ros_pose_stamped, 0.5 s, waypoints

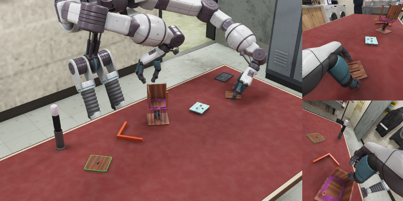R 513 -46 248, -4 -5 -100, -55 -83 7, 26, tips 21 35 153, 34 81 154, 9 81 155. L 635 492 25, -38 -32 -86, -65 76 0, 55, tips 21 -6 153, 21 -110 155, 8 -54 93. Base. Camera 1909 -1136 1180, -67 53 -51, 63 78 -2
right_pose: {position: {x: 0.5134, y: -0.0457, z: 0.2485}, orientation: {x: 0.957, y: -0.289, z: -0.010, w: 0.031}}
right_gripper: {position: 0.0255}
right_thumb: {thumb_x: 0.0215, thumb_y: 0.0349, thumb_z: 0.1531}
right_index: {index_x: 0.0340, index_y: 0.0807, index_z: 0.1543}
right_middle: {middle_x: 0.0094, middle_y: 0.0810, middle_z: 0.1546}
left_pose: {position: {x: 0.6348, y: 0.4919, z: 0.0248}, orientation: {x: 0.336, y: -0.905, z: 0.088, w: 0.245}}
left_gripper: {position: 0.0555}
left_thumb: {thumb_x: 0.0210, thumb_y: -0.0063, thumb_z: 0.1533}
left_index: {index_x: 0.0212, index_y: -0.1102, index_z: 0.1546}
left_middle: {middle_x: 0.0084, middle_y: -0.0543, middle_z: 0.0929}
base: {forward: 0.0000, left: 0.0000, turn_left: 0.000}

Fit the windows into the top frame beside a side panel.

right_pose: {position: {x: 0.5134, y: -0.0455, z: 0.2484}, orientation: {x: 0.957, y: -0.289, z: -0.010, w: 0.032}}
right_gripper: {position: 0.0258}
right_thumb: {thumb_x: 0.0215, thumb_y: 0.0345, thumb_z: 0.1531}
right_index: {index_x: 0.0336, index_y: 0.0802, index_z: 0.1543}
right_middle: {middle_x: 0.0094, middle_y: 0.0807, middle_z: 0.1545}
left_pose: {position: {x: 0.6344, y: 0.4920, z: 0.0217}, orientation: {x: 0.336, y: -0.905, z: 0.088, w: 0.245}}
left_gripper: {position: 0.0556}
left_thumb: {thumb_x: 0.0211, thumb_y: -0.0060, thumb_z: 0.1533}
left_index: {index_x: 0.0213, index_y: -0.1103, index_z: 0.1546}
left_middle: {middle_x: 0.0084, middle_y: -0.0537, middle_z: 0.0926}
base: {forward: 0.0000, left: 0.0002, turn_left: 0.000}
